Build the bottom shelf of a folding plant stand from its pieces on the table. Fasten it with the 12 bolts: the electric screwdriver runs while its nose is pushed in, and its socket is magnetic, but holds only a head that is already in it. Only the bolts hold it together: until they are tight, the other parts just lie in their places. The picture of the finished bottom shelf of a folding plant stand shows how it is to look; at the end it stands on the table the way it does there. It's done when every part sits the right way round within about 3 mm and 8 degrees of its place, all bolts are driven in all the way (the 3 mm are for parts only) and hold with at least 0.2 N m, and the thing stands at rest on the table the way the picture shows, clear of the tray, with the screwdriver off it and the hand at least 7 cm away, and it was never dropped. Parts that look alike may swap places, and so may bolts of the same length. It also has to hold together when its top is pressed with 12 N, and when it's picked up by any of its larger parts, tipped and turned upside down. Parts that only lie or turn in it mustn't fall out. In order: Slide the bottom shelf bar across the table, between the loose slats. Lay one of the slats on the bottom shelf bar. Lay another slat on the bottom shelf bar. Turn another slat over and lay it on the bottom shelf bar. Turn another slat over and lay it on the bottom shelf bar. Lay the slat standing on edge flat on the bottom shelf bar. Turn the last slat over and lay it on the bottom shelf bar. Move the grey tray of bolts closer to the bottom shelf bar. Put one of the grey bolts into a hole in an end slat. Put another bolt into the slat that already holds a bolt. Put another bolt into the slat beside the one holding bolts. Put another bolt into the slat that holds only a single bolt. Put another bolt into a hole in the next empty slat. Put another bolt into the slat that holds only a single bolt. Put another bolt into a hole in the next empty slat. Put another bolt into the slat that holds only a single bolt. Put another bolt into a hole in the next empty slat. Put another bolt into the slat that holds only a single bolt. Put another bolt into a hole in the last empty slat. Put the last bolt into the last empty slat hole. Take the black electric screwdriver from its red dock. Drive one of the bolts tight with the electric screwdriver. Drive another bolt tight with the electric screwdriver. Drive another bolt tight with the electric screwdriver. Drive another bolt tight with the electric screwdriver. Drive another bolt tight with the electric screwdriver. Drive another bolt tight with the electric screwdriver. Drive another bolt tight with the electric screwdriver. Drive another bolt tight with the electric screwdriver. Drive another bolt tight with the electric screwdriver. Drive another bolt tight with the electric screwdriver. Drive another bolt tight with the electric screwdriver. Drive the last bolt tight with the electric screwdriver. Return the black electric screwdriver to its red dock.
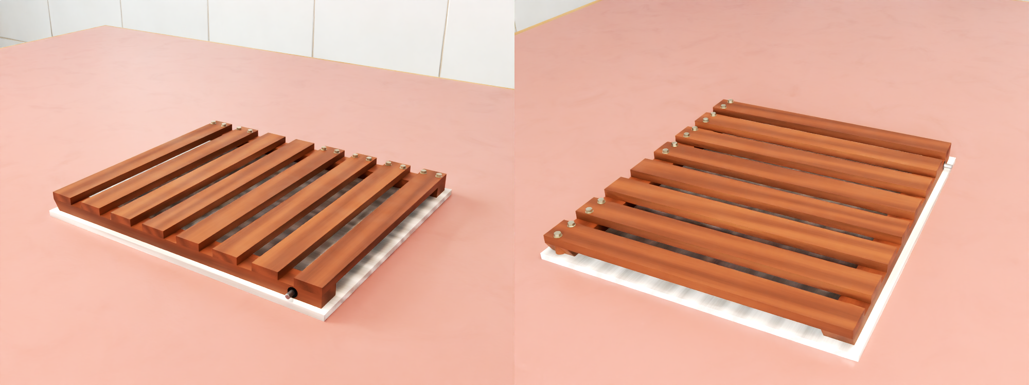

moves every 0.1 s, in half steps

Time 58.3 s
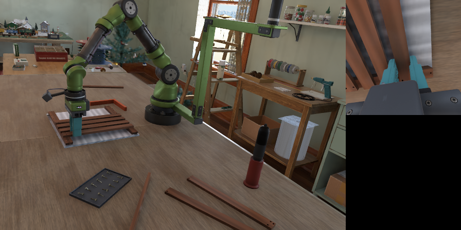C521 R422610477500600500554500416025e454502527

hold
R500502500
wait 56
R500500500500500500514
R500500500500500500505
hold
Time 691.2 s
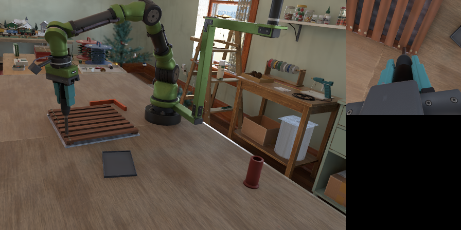C521 R417580472505599511591500458031e477501504

hold
hold
hold
hold
hold
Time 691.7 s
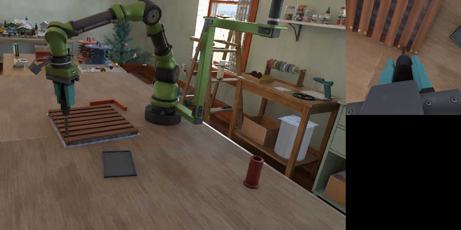C521 R417580472505599511591500458031e477501504

hold
hold
hold
hold
hold
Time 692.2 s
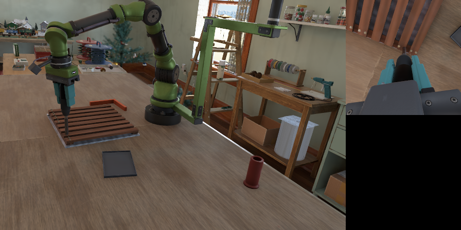C521 R417580472505599511591500458031e477501504

hold
R501508501
hold
hold
hold
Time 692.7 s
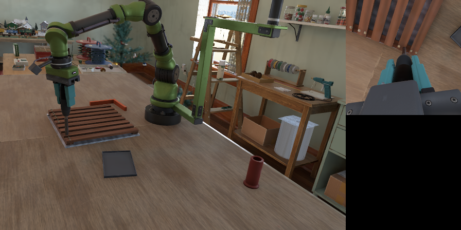C521 R417580472505599511591500458031e477501505

R500506500
hold
hold
hold
hold
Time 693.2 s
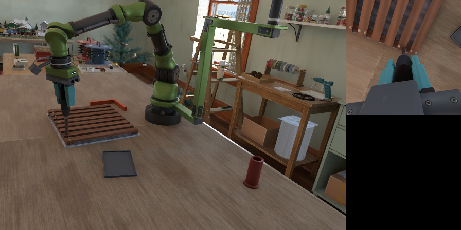C521 R417581472505599511591500458031e477501504

R501508501
hold
hold
R500506500
hold
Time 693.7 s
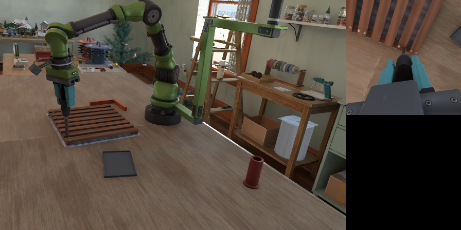C521 R417581472505599511591500458031e477501504

hold
hold
hold
hold
R500508500
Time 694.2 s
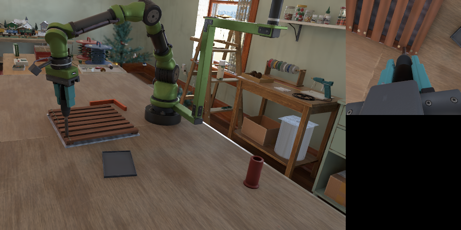C521 R417581472505599511591500458031e477501504

hold
hold
hold
hold
hold
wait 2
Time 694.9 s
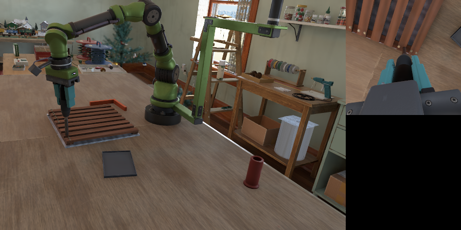C521 R417581472505599511591500458031e477501504

hold
hold
hold
hold
hold
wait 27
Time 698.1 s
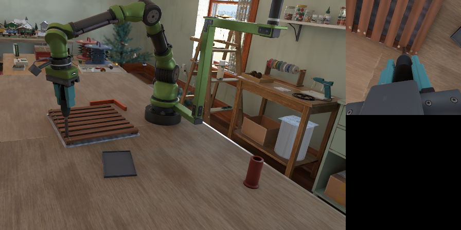C521 R417581472505599511591500458031e477501504

hold
hold
hold
hold
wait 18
R501502501500496500500
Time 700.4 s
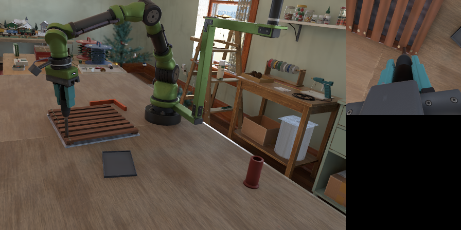C521 R417581472505599511591500459031e477501504

R501496501500494500500
R500490500
R499486501
R498480504500504500500
R495484510501506501500
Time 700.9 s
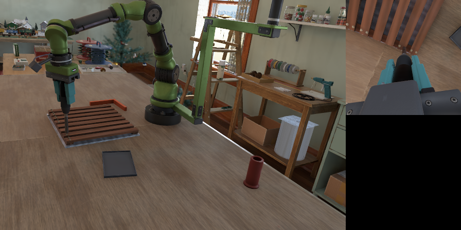C521 R417578472505599511591500460031e478500505

R492492512
R491498514
R492500512
R494500508
hold
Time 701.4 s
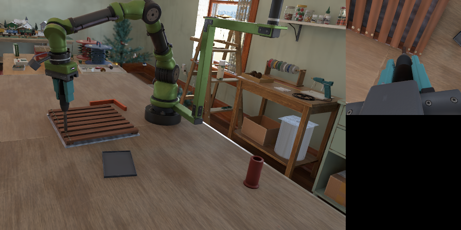C521 R415578475505599511591500458031e477500506

hold
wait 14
R501500501
R501504501
R500504500
hold
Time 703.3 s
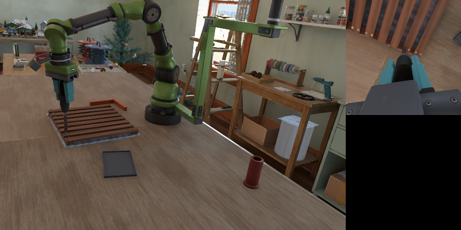C521 R415579475505599511591500458031e477500506

R500502500
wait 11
R499502499
R499504499
R499508499
R500510500
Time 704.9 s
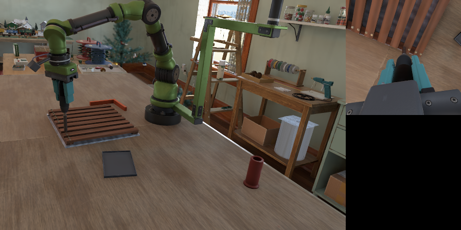C521 R415579475505599512591500458031e477500506

R500506500
R500508500
R500510500
hold
hold
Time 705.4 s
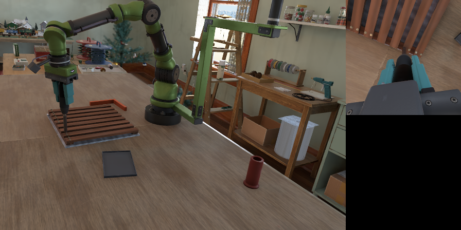C521 R415580475505599511591500458031e476501505

hold
hold
hold
hold
hold
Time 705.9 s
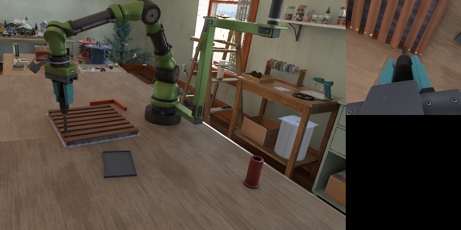C521 R415580475505599512591500458031e476501505

hold
R500508500
hold
hold
hold
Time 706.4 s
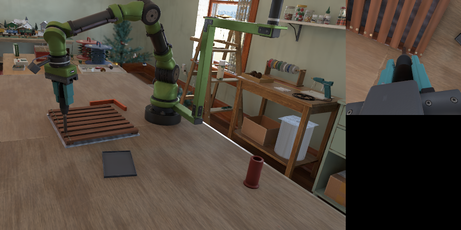C521 R415580475505599512591500458031e476501505

hold
R501508501
hold
hold
hold
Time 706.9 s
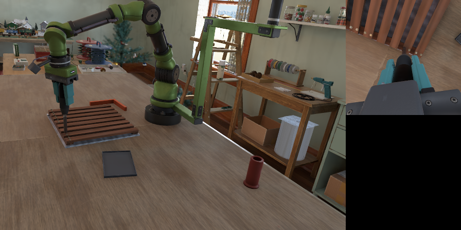C521 R415581475505599511591500458031e477501505

hold
hold
R500508500
hold
hold
